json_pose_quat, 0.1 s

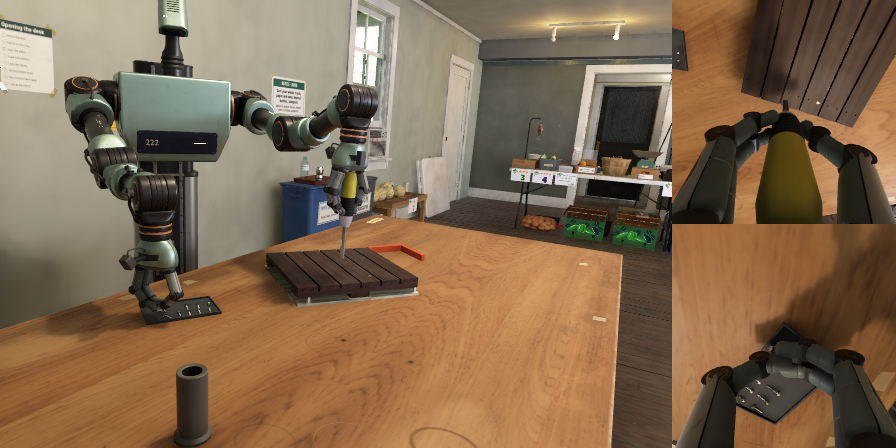R 665 -149 782, 0 0 -100, -75 -66 0, 0, tips 0 -1 126, 12 0 129, -12 3 129. L 689 256 977, -3 -4 -100, -14 99 -4, 23, tips 0 25 145, 12 -13 146, -12 -17 146. Base. Camera 1604 -287 1168, -85 48 -21, 48 87 5
{"right": {"position": [0.665, -0.149, 0.782], "rotation": [0.001, 0.910, -0.415, 0.001], "gripper": 0.000, "thumb": [0.000, -0.001, 0.126], "index": [0.012, 0.000, 0.129], "middle": [-0.012, 0.003, 0.129]}, "left": {"position": [0.689, 0.256, 0.977], "rotation": [0.017, 0.069, -0.997, 0.021], "gripper": 0.023, "thumb": [0.000, 0.025, 0.145], "index": [0.012, -0.013, 0.146], "middle": [-0.012, -0.017, 0.146]}, "base": [0.000, 0.000, 0.000]}

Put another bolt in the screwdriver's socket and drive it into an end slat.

{"right": {"position": [0.665, -0.149, 0.804], "rotation": [0.001, 0.910, -0.414, 0.000], "thumb": [0.000, 0.007, 0.121], "index": [0.012, -0.006, 0.125], "middle": [-0.012, -0.005, 0.125]}, "left": {"position": [0.689, 0.255, 0.978], "gripper": 0.008, "thumb": [0.000, 0.002, 0.137], "index": [0.012, 0.002, 0.139], "middle": [-0.012, 0.000, 0.139]}, "base": [0.000, 0.000, -0.001]}
